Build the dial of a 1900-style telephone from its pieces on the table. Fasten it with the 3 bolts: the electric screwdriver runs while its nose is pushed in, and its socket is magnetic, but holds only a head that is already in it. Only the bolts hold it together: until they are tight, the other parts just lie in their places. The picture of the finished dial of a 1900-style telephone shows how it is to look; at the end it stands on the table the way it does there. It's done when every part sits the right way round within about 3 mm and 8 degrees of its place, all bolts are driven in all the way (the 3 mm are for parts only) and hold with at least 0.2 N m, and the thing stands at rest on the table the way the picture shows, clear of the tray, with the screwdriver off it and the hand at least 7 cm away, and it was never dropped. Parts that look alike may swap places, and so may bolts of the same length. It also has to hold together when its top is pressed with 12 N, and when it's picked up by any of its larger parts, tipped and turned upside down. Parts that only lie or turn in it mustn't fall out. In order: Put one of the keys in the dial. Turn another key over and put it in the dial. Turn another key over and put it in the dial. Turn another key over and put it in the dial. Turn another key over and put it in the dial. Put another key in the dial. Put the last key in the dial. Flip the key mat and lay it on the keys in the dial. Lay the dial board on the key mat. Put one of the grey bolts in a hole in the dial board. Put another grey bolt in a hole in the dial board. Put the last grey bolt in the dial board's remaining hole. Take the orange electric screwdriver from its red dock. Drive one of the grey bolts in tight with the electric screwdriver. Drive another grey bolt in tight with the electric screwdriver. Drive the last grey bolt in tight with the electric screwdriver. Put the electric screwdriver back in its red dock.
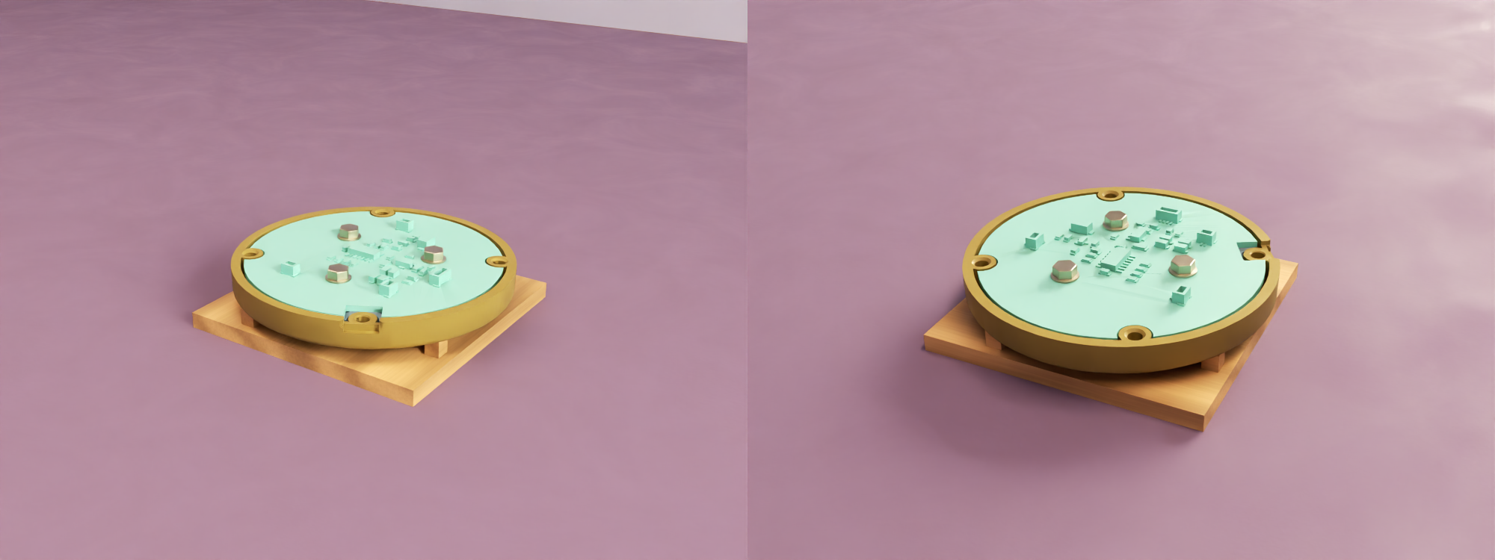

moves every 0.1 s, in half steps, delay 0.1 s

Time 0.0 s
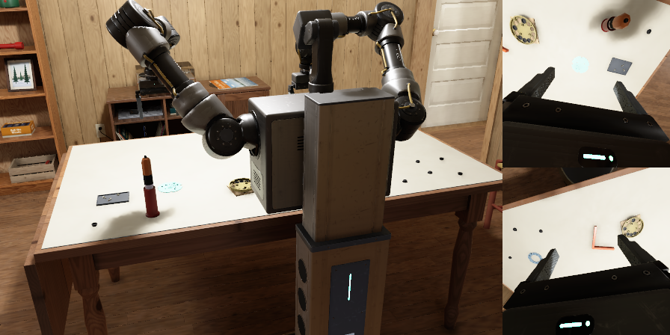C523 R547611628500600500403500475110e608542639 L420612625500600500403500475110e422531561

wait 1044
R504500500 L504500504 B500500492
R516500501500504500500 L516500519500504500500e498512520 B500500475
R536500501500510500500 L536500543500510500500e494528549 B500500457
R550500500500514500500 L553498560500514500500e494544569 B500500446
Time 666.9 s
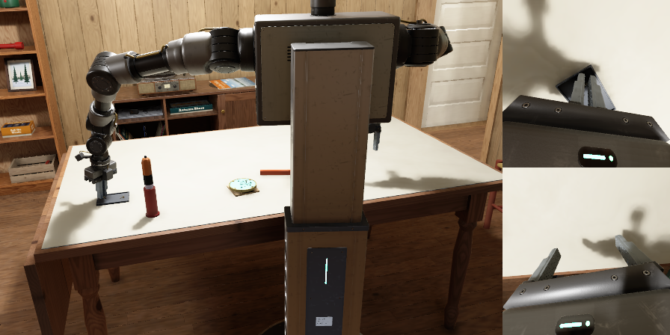C523 R602661656500600500593500536103e655562651 L359687626486599508550500587008e392567591

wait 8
L500498500
L502486500
L502470500500502500500
L514454505500510496500
L535444509497520490500
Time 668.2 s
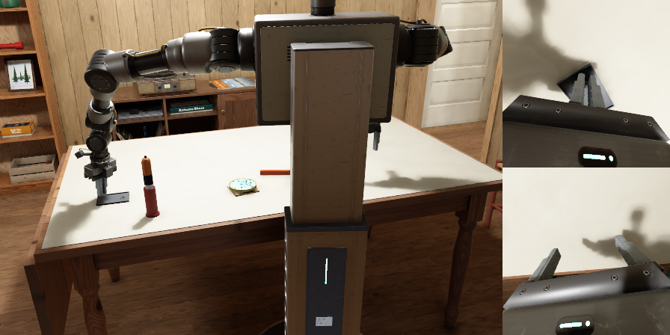C523 R602661657500600500593500536103e655562651 L359683626487599508551500586008e391565590

L564452517495538482500
L590468525492554475500
L609488531494564470500
L613498533497568468500
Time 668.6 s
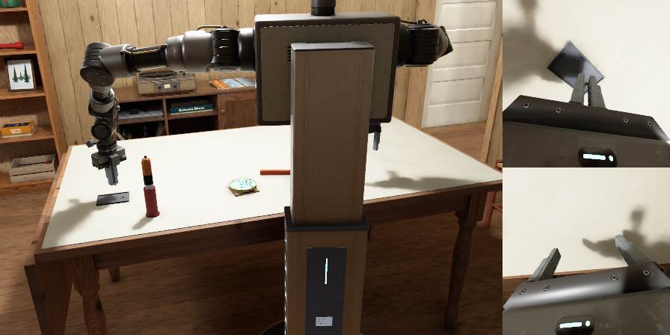C523 R602661656500600500593500536103e655562651 L373675630502600506573495568008e390560586

L613502533503568466500
L613502531507566465500e512506543
L615502527511566465500
L612502523515564465500
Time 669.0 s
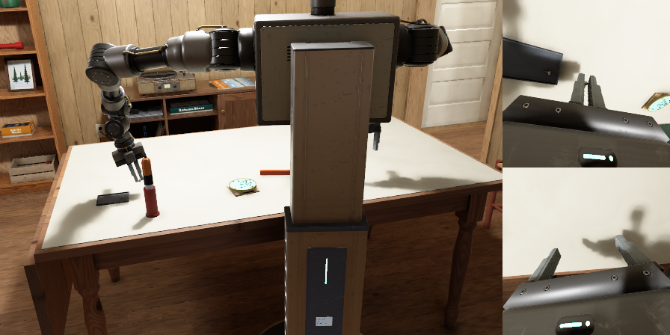C523 R602661656500600500593500536103e655562651 L395675636526597502592475529008e391561593

L614502517519562462500
L613500513523562462500
L613500505525558462500
L614498498529556461500
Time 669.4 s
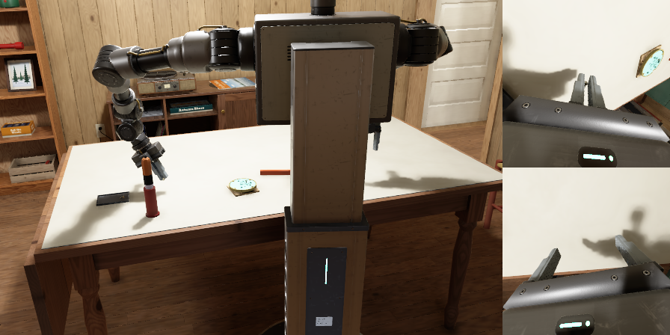C523 R602661657500600500593500536103e655562651 L418676640549587498586451484008e394564600

L616498494533554461500
L612496491537552461500
L611496489541550460500
L610496491543546460500
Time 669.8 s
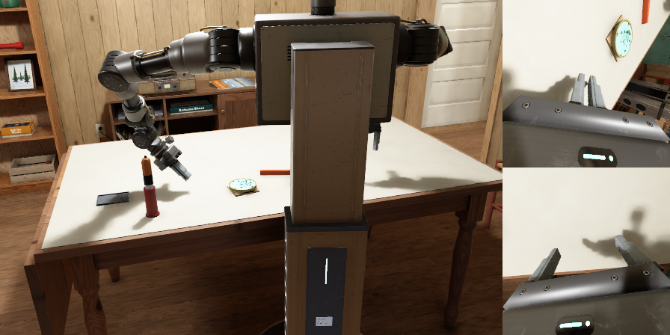C523 R602661656500600500593500536103e655562651 L440675638569572494557441443008e396568604

L612496491547542458500
L612496491549540458500
L609498489551536458500
L610498491553532459500
